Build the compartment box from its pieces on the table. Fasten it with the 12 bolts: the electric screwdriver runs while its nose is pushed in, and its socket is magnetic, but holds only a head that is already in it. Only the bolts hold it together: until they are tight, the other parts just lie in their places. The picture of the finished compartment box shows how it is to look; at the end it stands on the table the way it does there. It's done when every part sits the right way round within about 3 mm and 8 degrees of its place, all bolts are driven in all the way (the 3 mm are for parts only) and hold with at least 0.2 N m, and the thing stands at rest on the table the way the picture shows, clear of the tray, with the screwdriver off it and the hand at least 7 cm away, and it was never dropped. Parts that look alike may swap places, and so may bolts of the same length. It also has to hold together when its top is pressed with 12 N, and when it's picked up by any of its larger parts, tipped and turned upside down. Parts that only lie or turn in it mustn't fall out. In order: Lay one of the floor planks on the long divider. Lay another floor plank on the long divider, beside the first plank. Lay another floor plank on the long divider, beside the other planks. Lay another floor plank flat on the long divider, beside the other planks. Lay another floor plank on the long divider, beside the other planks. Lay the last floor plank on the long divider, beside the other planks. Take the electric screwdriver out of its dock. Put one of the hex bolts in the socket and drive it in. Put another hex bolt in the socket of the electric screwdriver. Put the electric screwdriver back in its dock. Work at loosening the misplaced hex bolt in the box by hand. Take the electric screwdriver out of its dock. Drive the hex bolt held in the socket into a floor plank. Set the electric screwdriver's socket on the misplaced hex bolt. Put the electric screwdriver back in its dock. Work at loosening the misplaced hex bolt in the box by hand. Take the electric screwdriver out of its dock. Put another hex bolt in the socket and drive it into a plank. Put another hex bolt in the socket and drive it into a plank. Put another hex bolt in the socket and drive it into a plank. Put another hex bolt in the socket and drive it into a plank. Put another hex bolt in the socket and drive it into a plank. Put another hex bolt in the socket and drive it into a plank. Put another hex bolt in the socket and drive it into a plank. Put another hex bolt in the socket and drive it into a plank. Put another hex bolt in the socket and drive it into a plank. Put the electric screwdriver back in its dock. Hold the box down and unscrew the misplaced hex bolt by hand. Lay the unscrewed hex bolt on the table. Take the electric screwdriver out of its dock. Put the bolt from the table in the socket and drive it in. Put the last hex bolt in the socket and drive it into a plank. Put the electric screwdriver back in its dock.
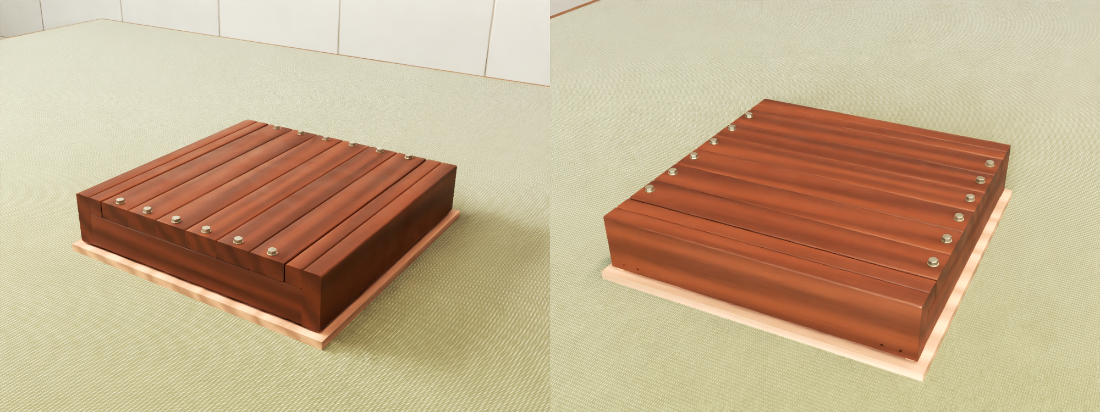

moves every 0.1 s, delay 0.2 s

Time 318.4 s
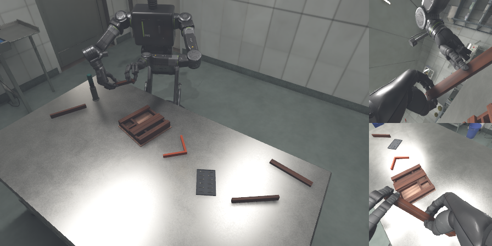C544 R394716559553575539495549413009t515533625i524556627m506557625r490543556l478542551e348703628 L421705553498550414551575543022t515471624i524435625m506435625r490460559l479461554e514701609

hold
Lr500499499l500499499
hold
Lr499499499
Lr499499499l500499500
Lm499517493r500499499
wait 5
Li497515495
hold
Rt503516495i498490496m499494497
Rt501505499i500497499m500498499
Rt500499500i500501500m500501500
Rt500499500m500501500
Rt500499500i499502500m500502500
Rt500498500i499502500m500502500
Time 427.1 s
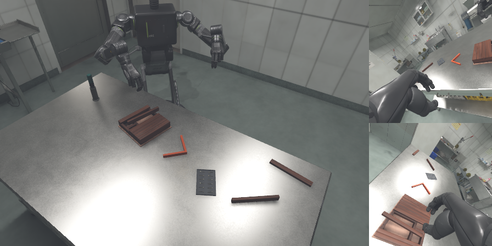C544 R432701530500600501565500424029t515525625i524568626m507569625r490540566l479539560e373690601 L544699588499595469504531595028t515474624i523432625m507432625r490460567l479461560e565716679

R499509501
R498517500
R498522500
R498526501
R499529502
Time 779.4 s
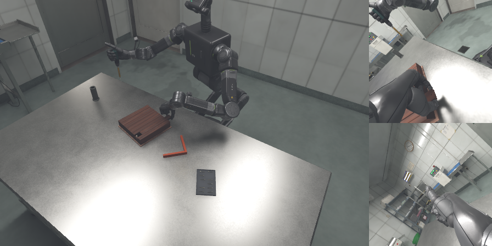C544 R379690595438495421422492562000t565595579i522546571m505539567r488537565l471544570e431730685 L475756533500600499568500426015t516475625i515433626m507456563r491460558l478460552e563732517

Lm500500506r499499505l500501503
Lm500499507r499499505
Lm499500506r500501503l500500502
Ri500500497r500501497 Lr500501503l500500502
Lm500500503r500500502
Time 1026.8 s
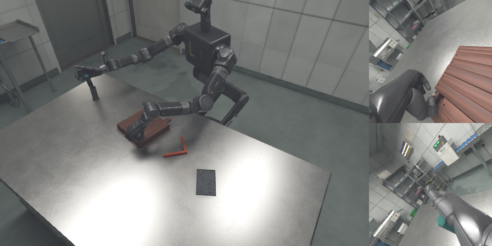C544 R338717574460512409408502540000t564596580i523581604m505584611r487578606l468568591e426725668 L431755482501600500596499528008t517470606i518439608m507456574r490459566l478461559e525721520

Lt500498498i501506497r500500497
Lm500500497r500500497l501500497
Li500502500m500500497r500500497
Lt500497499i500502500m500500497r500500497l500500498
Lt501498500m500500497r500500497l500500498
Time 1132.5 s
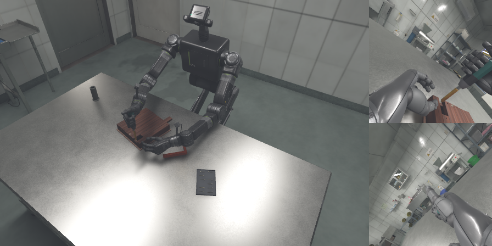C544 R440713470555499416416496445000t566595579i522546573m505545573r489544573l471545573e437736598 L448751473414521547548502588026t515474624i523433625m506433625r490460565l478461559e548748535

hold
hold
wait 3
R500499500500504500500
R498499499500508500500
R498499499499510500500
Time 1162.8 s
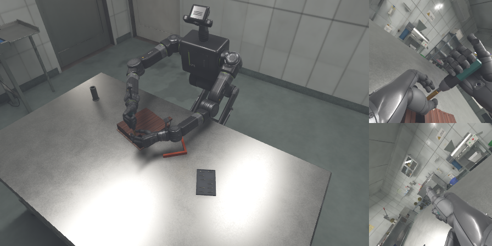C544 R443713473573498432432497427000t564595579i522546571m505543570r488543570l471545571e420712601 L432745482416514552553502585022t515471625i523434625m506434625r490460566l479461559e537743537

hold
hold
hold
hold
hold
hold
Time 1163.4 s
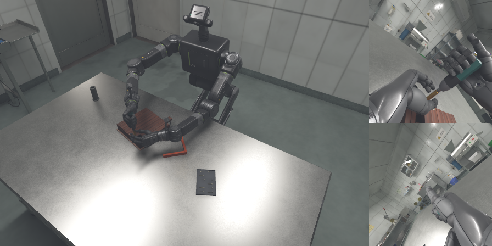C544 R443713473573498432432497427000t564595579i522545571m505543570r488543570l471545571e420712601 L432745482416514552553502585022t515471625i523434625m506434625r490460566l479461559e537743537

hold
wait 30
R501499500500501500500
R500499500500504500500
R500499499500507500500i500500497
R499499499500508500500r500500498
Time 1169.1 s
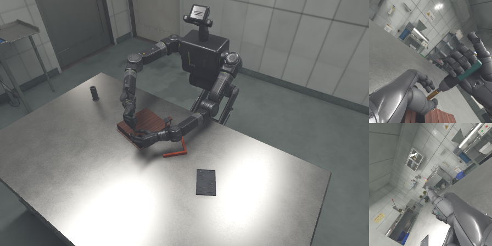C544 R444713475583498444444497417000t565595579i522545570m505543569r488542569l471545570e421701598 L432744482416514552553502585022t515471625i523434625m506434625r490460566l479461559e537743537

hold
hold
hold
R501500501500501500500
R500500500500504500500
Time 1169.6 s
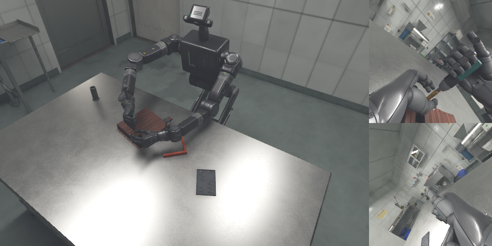C544 R445713475584498446446497416000t565595579i522545570m505543569r488542569l471545570e421699597 L432745482416514552553502585022t515471625i523434625m506434625r490460566l479461559e537743537

R499500499500507500500
R499500498500509500500
R499500498500510500500
R499500498500510500500m500500497
R499500499500509500500r500500498
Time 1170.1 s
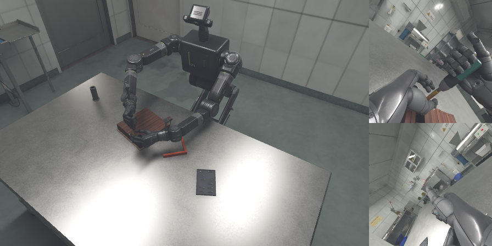C544 R444713473579498438438497421000t565595579i522545570m505543569r488542569l471545570e420703599 L432744482416514552553502585022t515471625i523434625m506434625r490460566l479461559e537743537

R499499499500509500500i500500497
R498499499500510500500
R499499498499510500500
R498499499500510500500
R498498499500510500500
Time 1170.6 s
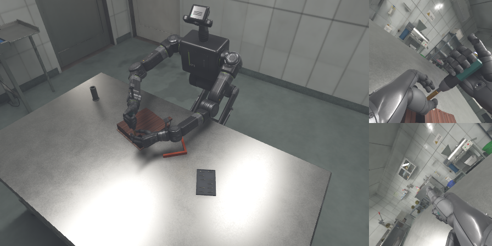C544 R442713472568499426426497432000t565595579i522544570m505543569r488542569l471545570e423719601 L432745482416514552553502585022t515471625i523434625m506434625r490460566l479461559e537743537

R497498499500510500500
R497498499500509500500
R497498499500510500500
R497498499500510500500
R497499500500509500500
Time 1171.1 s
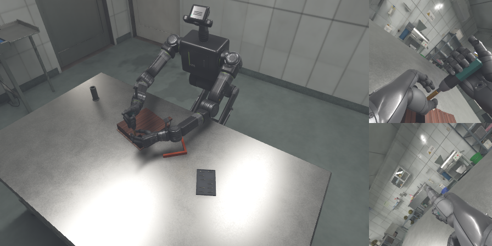C544 R440713470555499417417497445000t564595579i522544570m505543569r488542569l471545570e433734599 L432745482416514552553502585022t515471625i523434625m506434625r490460566l479461559e537743537

R498499501500506500500
hold
R500499501
hold
hold
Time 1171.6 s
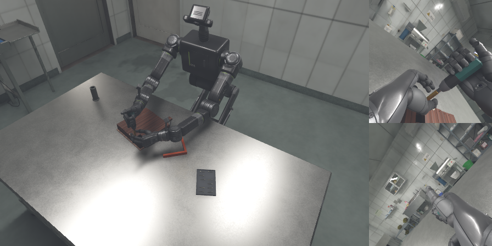C544 R439713469546498411411497454000t565595579i522544570m505543569r488542569l471545570e443740597 L432745482416514552553502585022t515471625i523434625m506434625r490460566l479461559e537743537

hold
R500499501500501500500
R499499500500505500500
R498499500500508500500
R498499500500509500500
R497499500500510500500
R497500500500510500500e521503492
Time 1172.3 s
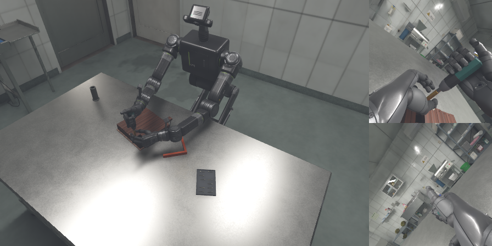C544 R438713469541498409409497459000t565595579i522544570m505543569r488542569l471545570e447742596 L432745482416514552553502585022t515471625i523434625m506434625r490460566l479461559e537743537

R497500500500510500500
R496500500500509500500e516500493
R497500501500508500500
hold
hold
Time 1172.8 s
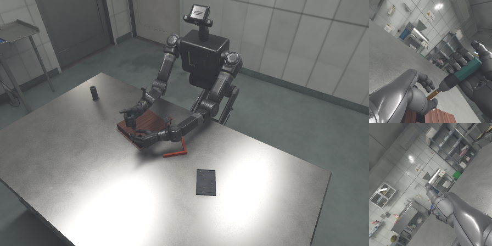C544 R436713468526498403403496475000t565595579i522544570m505543569r488542569l471545570e457744592 L432745482416514552553502585022t515471625i523434625m506434625r490460566l479461559e537743537

hold
hold
hold
hold
hold
hold
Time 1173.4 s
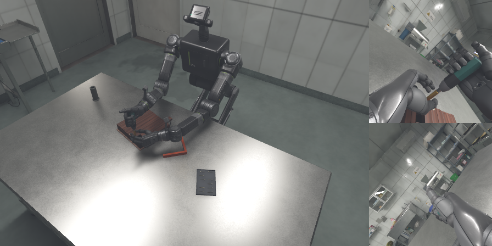C544 R435713468522498402402496478000t565595579i522544570m505543569r488542569l471545570e460744591 L432745482416514552553502585022t515471625i523434625m506434625r490460566l479461559e537743537

hold
hold
hold
hold
hold
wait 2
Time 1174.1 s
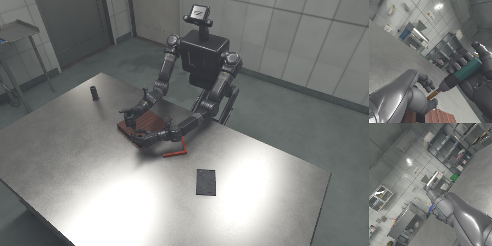C544 R435713468522498402402496478000t565595579i522544570m505543569r488542569l471545570e460744591 L432745482416514552553502585022t515471625i523434625m506434625r490460566l479461559e537743537

hold
hold
hold
hold
hold
hold
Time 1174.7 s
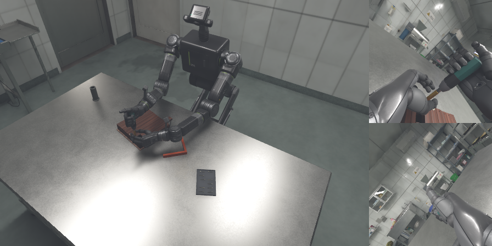C544 R435713468522498402402496478000t565595579i522544570m505543569r488542569l471545570e460744591 L432745482416514552553502585022t515471625i523434625m506434625r490460566l479461559e537743537

hold
hold
hold
hold
hold
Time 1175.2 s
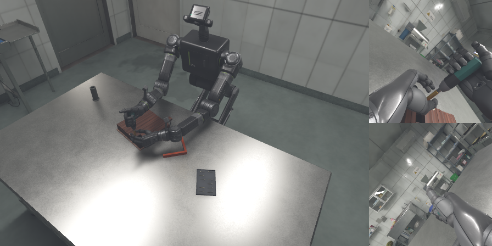C544 R435713468522498402402496478000t565595579i522544570m505543569r488542569l471545570e460744591 L432745482416514552553502585022t515471625i523434625m506434625r490460566l479461559e537743537

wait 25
L501499501t500499500
L503498500t501494498i500503499m500503499
L504498500t501489497i500505499m500505498r500500497l500500498
Lt501486496i499507498m500507498l501500497
Lr500500497
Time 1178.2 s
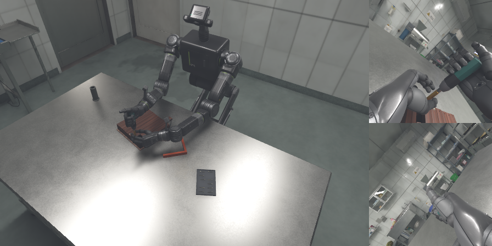C544 R435713468522498402402496478000t565595579i522544570m505543569r488542569l471545570e460744591 L433745482416514552553502585020t515470624i523435625m506435625r490460566l479461559e537743537

Lt501492497i500502499m500502499r500500497l501499497
Lt499506502i501496502m500496502r500500502l500500502
Lt499507502i501495502r500500502l500500502
Lt499507502l500501502
Lt500502500i500499500r500500502l500500502
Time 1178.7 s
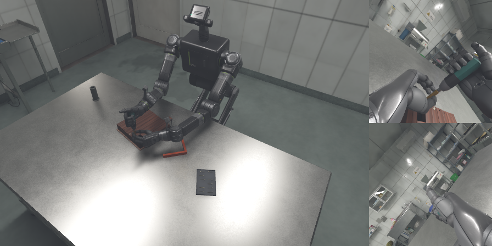C544 R435713468522498402402496478000t565595579i522544570m505543569r488542569l471545570e460744591 L433744482416514552553502585013t515467624i523439625m506439624r490460563l479461557e537743537

Lt500499500
Li500501500
hold
hold
hold
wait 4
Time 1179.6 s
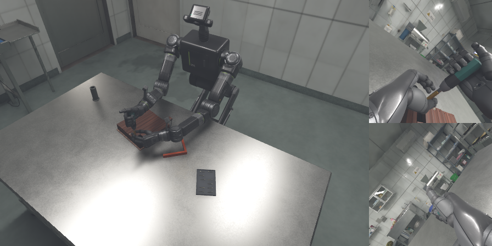C544 R435713468522498402402496478000t565595579i522544570m505543569r488542569l471545570e460744591 L433744481416514552553502585017t515469625i524437625m506437625r490460566l479461560e537743537

Lt500495500i500504500m500504500
Lt500494500i500505500m500505500
Lt500494500i500505500m500505500
Lt500499499i500505500m500505500
Li500505500m500505500
Lt500495498i500501499m500501499
Lt501489497i499502498m500502498r500500499l500500499
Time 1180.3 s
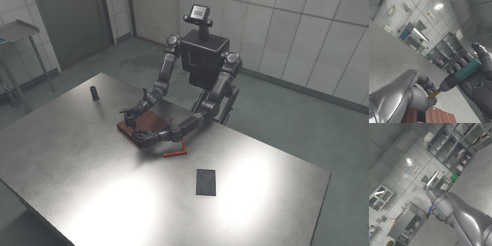C544 R435713468522498402402496478000t565595579i522544570m505543569r488542569l471545570e460744591 L433744481416514552553502585009t515467625i524443626m507443626r490460566l479461560e537743537

Lt501487497i499503498m499503498r500500497l500500497
R500500501 Li499504499
Lr500500497l501500497
Lm500504498r500500497
Li499505498l500500498
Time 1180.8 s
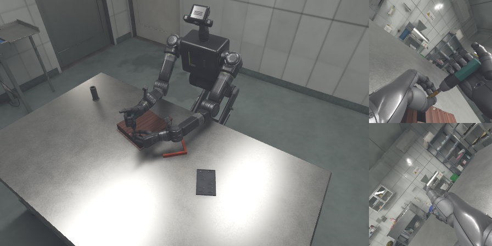C544 R435713468522498402402496478000t565595579i522544570m505543569r488542569l471545570e460744591 L433744482416514552553502585007t514465624i524443625m506443625r490460563l479461557e537743537

Lr500500497l500500498
Ll500500498
Lr500499497l500499498
Ll500499498
Lr499499498
Lr499499499l500499499
L500499501500499500500
L500498502500498500500r500499499l500499499
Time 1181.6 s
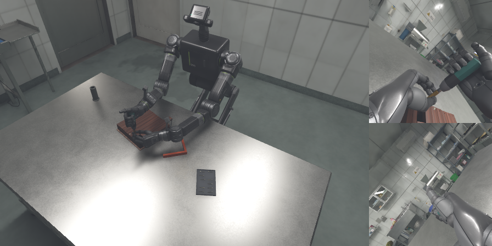C544 R435713468522499402402496478000t565595579i522544570m505543569r488542569l471545570e460744591 L433744481416514552553502585007t514465625i524443625m506443625r490459557l479460552e537743537

L500498502500497500500r500498499
L500498502500496500500
L500499502500496500500
L500499502500496500500t502489497
L500499502500497500500
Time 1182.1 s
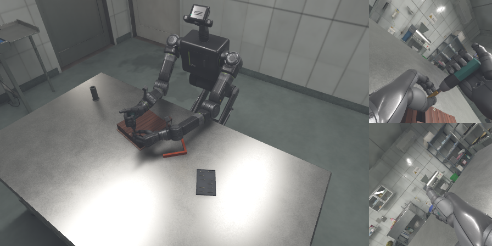C544 R435713468522499402402496478000t565595579i522544570m505543569r488542569l471545570e460744591 L433744482413514548549502587007t514465625i524443625m506443625r490457556l478458551e538745538

L500499502500497501500
L500498502500496500500
L500498503500496500500
L500498503500496500500
L499498502500496500500t502490497
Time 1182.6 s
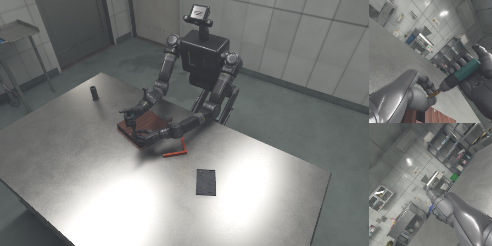C544 R435713468522499402402496478000t565595579i522544570m505543569r488542569l471545570e460744591 L433744482411514543544502590007t514465625i524443625m506443625r490457556l478458551e540748541

L499498502500496500500e504503500
L500498502500497500500
L500499502500497500500e506502498
L500499502500496500500
Le504501499
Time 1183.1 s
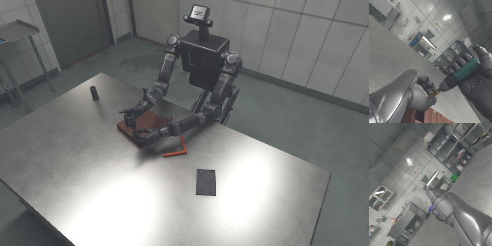C544 R435713468522499402402496478000t565595579i522544570m505543569r488542569l471545570e459744591 L434744482408514537537502593007t514465625i524443625m506443625r490457556l478458551e542751542

hold
hold
hold
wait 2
L499498502500498500500e501500499
L499498502500497500500
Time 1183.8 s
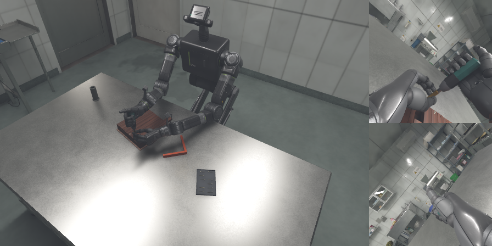C544 R435713468522499402402496478000t565595579i522544570m505543569r488542569l471545570e460744591 L434744482407514534534502594007t514465625i524443625m506443625r490457556l478458551e544752541

L499499502499496500500e504501499
L499499502499496501500
L500499502500496500500
L500499502500496500500
L500499502500496500500
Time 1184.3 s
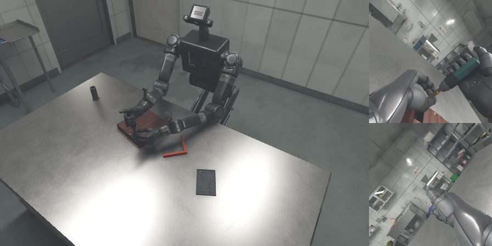C544 R435713468522499402402496478000t565595579i522544570m505543569r488542569l471545570e459744591 L434744482405514529530503595007t515465625i524443625m506443625r490457556l478458551e545752541

L500499502500496500500
L499499502500497500500
L499499502500497500500
L500499502500496500500
L500499502500496500500
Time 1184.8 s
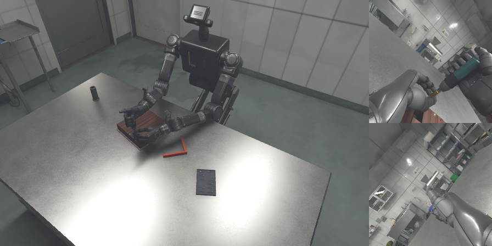C544 R435713468522499402402496478000t565595579i522544570m505543569r488542569l471545570e460744591 L434744482404514523523502597007t515465625i524443625m506443625r490457556l478458551e544755545

L499499502500496500500e498502505
L499499502500496500500
L500499502500496500500
L499499501500497500500e498501504
L499499501
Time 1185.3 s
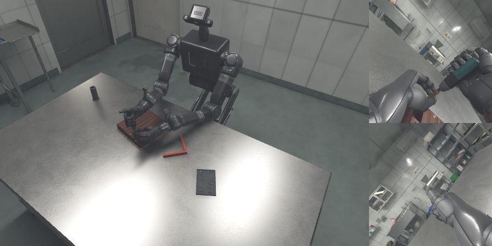C544 R435713468522499402402496478000t565595579i522544570m505543569r488542569l471545570e460744591 L434744482402514516517502599007t515465625i524443625m506443625r490457556l478458551e542757549

hold
hold
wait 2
L500499501500499500500
L500499501500497500500e498501503
L499499501500496500500
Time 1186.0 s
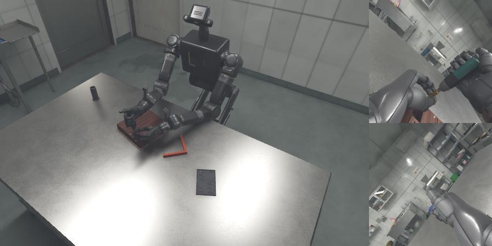C544 R435713468522499402402496478000t565595579i522544570m505543569r488542569l471545570e460744591 L434744482402514514514502599007t515465625i524443625m506443625r490457556l478458551e542757550

L499499502499496500500
L500499502500497500500e496501506
L500499502500497500500
L500499502500496500500e497501505
L500499502500496500500t501490497
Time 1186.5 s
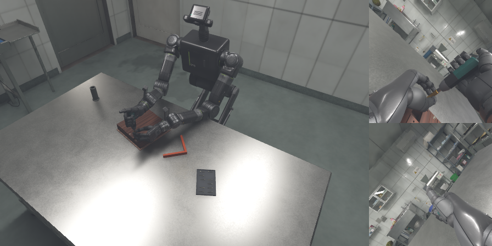C544 R435713468522499402402496478000t565595579i522544570m505542569r488542569l471545570e460744591 L434744482401514508508502600007t515465625i524443625m506443625r490457556l478458551e540758553

L500499502500496500500
L500499501500496500500e495501506
L500499501500496500500
L500499501500497500500
L500499501500497500500e496500505
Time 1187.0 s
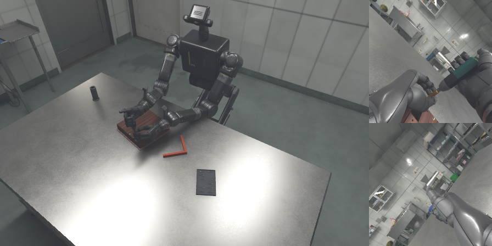C544 R435713468522499402402496478000t565595579i522544570m505542569r488542569l471545570e460744591 L433744483401514501501502600007t515465625i524443625m506443625r490457556l478458551e538759557

L500499502500496500500
L500499502500496500500e496501506
L500499502500496500500
Rm500500497 Lm500505498
hold
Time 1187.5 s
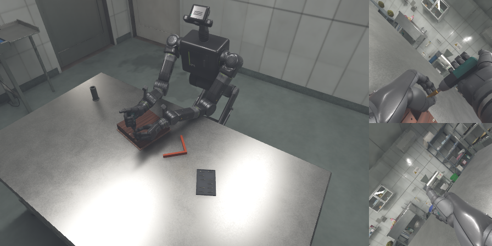C544 R435713468522499402402496478000t565595579i522544570m505542569r488542569l471545570e460744591 L433744483401514495495502600007t515465625i524443625m506443625r490457556l478458551e536760560

Lt500491498
hold
hold
hold
hold
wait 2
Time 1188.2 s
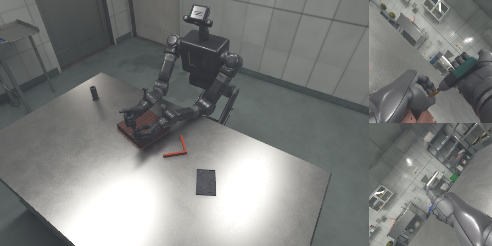C544 R435713468522499402402496479000t565595579i522544570m505542569r488542569l471545570e460744591 L433744483401514493493502600007t515464625i524443625m507443625r490457556l478458551e535760562

hold
hold
hold
hold
hold
Lt501491497
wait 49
Lm499506498
hold
hold
hold
hold
hold
hold
hold
hold
hold
hold
hold
Lt500492498m500505498
Lt500497499i500502499m500502499
Lt500501500i500499500m500499500
Lt500501500
Lt500502500i500498500m500498500
Lt500502500i500498500m500498500
Lt500504500i500496500m500496500
Lr500502502l500501501
Lt500501500r500501504l500501503
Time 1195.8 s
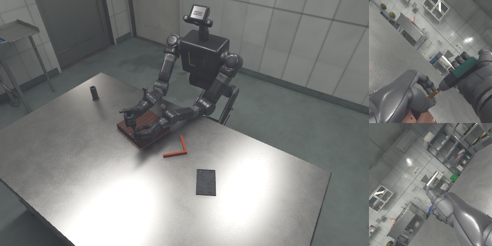C544 R435713468522499402402496478000t565595579i522544570m505542569r488542569l471545570e460744591 L433744483401514493493502600012t515467625i524441625m506440626r490457556l478458551e535760562

Lr500503504l501503504
Lr500501505l501501505
Lr500500504
Lr500500504l500500502
L500497500499505501500r500500502l500500502e515497478
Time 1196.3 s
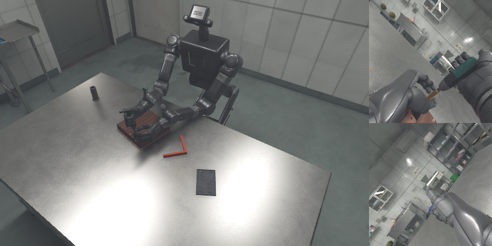C544 R435713468522499402402496478000t565595579i522544570m505542569r488542569l471545570e460744591 L433744483401514493493502600017t514469625i524438625m506437626r490459560l479461554e535760562

L499497499499512501500r500500502
L501499497500517500500r500500502l500500502e539483439
L501500497500518500500
L501500498500517499500
L500498500500515500500
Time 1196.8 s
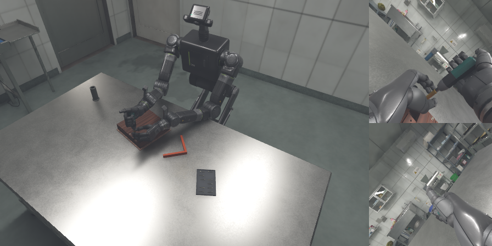C544 R435713468522498402402496478000t565595579i522544570m505542569r488542569l471545570e460744591 L433744483401513507507503600017t515469625i524438625m506437626r490459565l479461559e544757548

L500499500500513500500
L497499504500511500500
L498499504500508499500
L503500497500506499500
L506501493500504499500
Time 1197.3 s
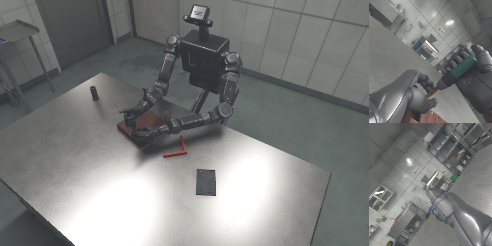C544 R435713468522499402402496478000t565595579i522544570m505542569r488542569l471545570e460744591 L432744483405513530530503595017t514469625i524438625m506437626r490459566l479461560e556736523

L505499494500504499500
L502501500500507499500
L500498499500511500500
L500498499500514499500
R500500502500500499500 L499499501500511499500
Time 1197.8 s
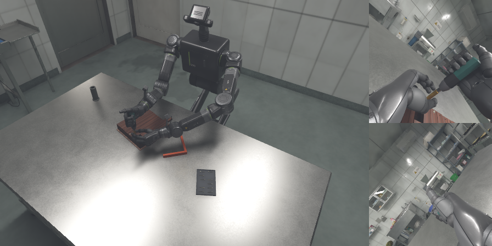C544 R435713468522499402402496478000t565595579i522544570m505542569r488542569l471545570e460744591 L433744482409513540541502591017t514469625i524438625m506437626r490459566l479461560e553714515

L500499502500505499500
hold
hold
hold
hold
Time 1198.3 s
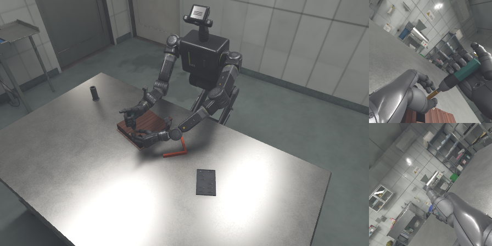C544 R435713468522499402402497478000t565595579i522544570m505542569r488542569l471545570e459744591 L433744482416514553553502585017t514469625i524438625m506437626r490459566l479461560e546707516

hold
hold
hold
hold
L500499501
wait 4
R500499501500499500500
R501499502500496500500e486498504
R502499503500492499500
